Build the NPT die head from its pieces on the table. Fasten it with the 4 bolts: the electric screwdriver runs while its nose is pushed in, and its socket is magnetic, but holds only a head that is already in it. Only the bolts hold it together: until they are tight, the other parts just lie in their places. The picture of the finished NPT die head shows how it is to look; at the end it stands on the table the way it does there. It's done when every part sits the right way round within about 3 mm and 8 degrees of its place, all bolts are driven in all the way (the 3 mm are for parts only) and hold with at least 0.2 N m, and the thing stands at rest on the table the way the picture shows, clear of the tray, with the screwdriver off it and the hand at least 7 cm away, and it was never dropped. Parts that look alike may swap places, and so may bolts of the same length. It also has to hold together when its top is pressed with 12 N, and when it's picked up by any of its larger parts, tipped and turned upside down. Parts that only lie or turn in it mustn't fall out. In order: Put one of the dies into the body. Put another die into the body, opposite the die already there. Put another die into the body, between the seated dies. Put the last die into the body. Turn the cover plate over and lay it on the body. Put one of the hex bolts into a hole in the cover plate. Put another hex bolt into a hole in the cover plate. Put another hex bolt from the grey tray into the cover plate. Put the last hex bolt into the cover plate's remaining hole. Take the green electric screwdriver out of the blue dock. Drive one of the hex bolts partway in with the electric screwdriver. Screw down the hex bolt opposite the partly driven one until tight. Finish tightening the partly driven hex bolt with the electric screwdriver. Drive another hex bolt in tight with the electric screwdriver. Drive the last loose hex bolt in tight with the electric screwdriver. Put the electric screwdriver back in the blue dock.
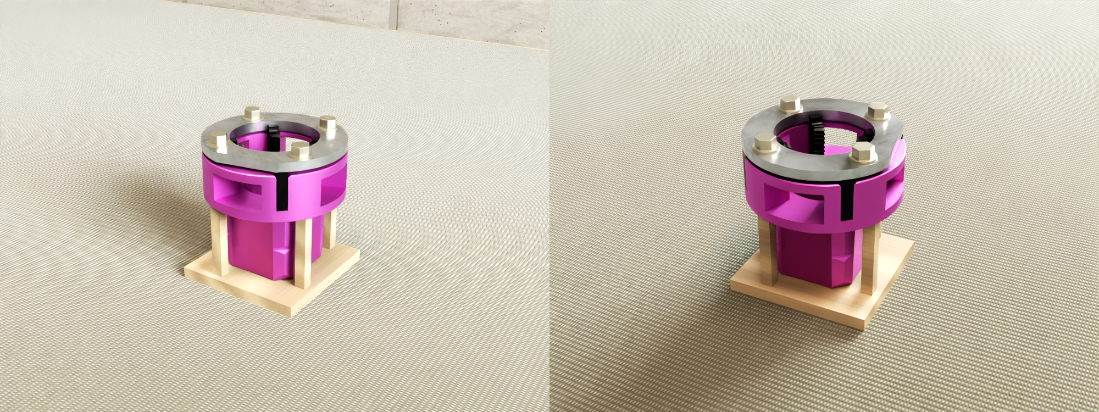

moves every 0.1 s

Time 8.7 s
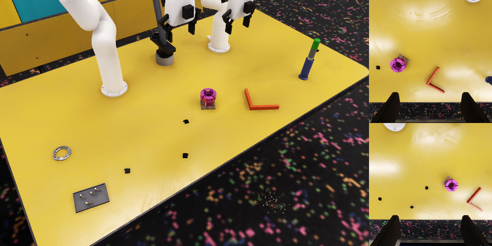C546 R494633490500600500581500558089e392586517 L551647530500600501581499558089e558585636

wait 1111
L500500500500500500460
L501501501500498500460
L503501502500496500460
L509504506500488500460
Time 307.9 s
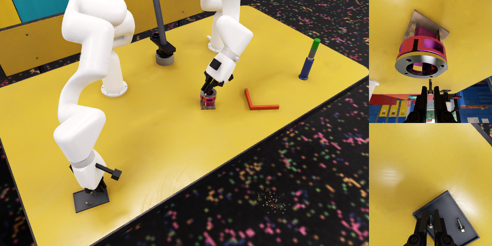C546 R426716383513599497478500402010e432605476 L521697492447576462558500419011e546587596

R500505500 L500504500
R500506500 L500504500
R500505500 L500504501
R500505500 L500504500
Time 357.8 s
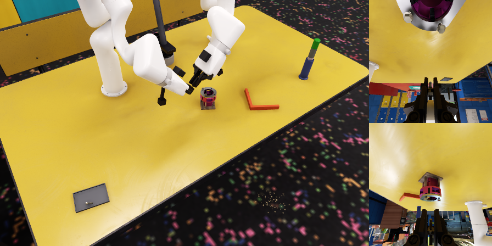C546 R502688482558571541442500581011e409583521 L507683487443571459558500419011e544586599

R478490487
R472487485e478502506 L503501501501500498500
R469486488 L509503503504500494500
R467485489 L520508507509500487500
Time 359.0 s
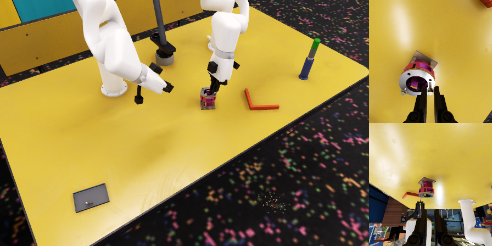C546 R481679474558571541442500581011e395585527 L530697494485598489558500419011e544588594

hold
hold
hold
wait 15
L501500500500500501500
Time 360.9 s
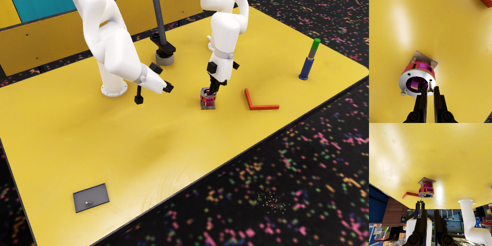C546 R481679474558571541442500581011e395585527 L529697494486598490558500419011e544588594

L501501500
L501502500500500501500
L499504500
L500504500
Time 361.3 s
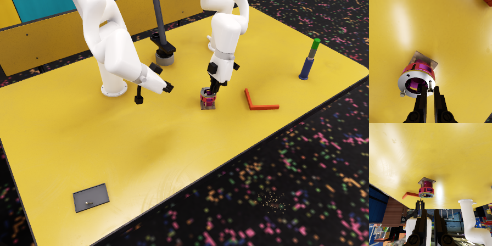C546 R481679474558571541442500581011e395585527 L530698494484598490558501419011e544588594

L500504500
L500504500
L500505501
L500505501
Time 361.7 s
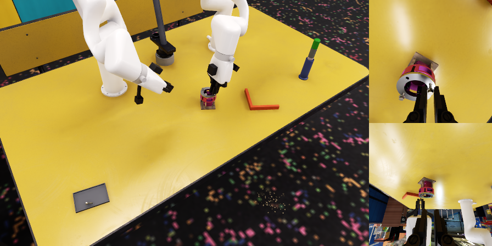C546 R481679474558571541442500581011e395585527 L530699494484598490558501419011e544588593

L500504500
L500504500
L500503500
L500502500
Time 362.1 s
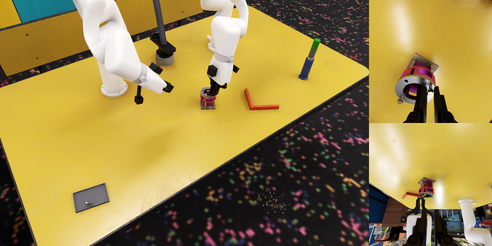C546 R481679474558571541442500581011e395585527 L530701494484598490558501419011e544589592

L500502500
L500502500
L500503500
hold
L500500500
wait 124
L500500500500500500514
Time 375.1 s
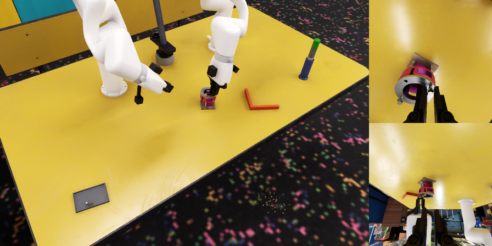C546 R481679474558571541442500581011e395585527 L530701494484598490558500419011e544589592

L500500500500500500508
hold
hold
hold
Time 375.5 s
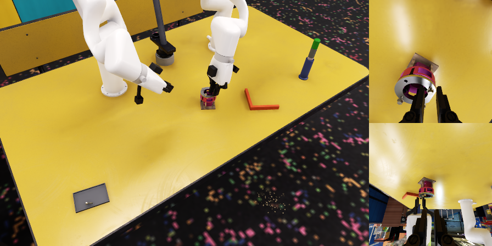C546 R481679474558571541442500581011e395585527 L530701494484598490558500419019e544589592

hold
R499500499499499500503 L500498500
R498501497498498499503 L500494500
R494503489494495498503 L500486500
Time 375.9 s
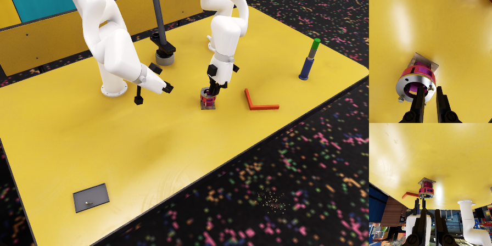C546 R481679473557571541440502580014e395585527 L530699494484598490558501419019e544588592

R487506478488489497497 L501479501
R481508467481483496500 L504478505499500502500
R476510459477478496500 L510482511497500504500
R473512455475474496500 L519487521495500508500
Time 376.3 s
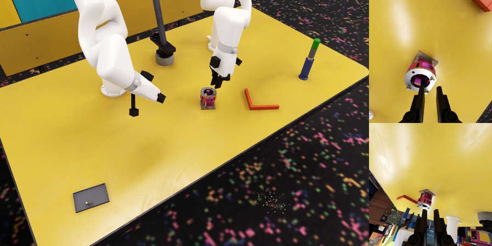C546 R473683459552578534423525558010e400584523 L532692498481597487558500418019e545586599

R471512452474472496500 L526487529492500511500
R472513453475471497500 L532487535490500514500
R472513452475471498500 L533487539490500515500
R472513453476470499500 L535486540490499515500
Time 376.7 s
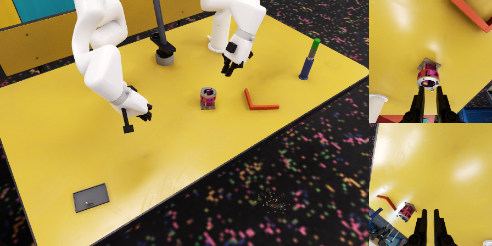C546 R461688440543587525410542510010e410583516 L545686512463589474558500419019e547583617

R471512453477469500500 L534486540490500515500
R471512453478468500500 L533486539490500515500
R470512452479468501500 L530488536491500514500
R470513452479468502500 L525489530492500512500
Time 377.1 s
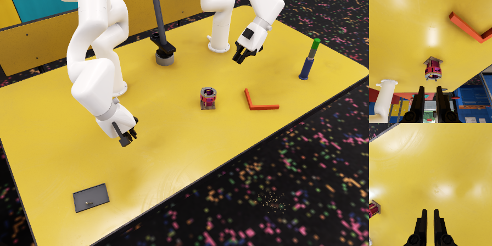C546 R450692422535592516415539464010e422586506 L556681526448577462559500419019e547584633

R472512453480468503500 L516493519495501508500
R472513452481467504500 L510496511498501504500
R472513452482466505500 L504499504500501502500
R472513453483465506500e515517472
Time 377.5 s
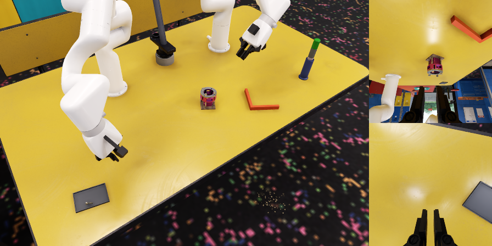C546 R438698400524597504446517418010e430591495 L561679531442571459558500419019e547585636

R471513452483465507500
R473514453484466508500 L500500500
R471517453486466509500
R475520457488469509500
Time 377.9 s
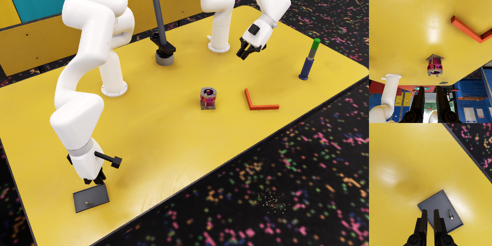C546 R426704381513599494491495401010e433600483 L561679531442571459558500419019e547584636

R479524464490474508500
R485525475492482505500
R492523486495490503500
R497517494
